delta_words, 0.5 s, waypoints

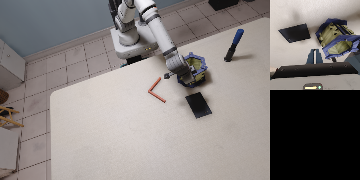R 182 782 509, 46 87 16, -17 -9 98, 6. Base. Camera 937, -15 85 51, 98 17 0

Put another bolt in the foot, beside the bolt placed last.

R right 15 up 51 away 78 tipnear 2 cw 8 tipleft 26 close 6 B500500500
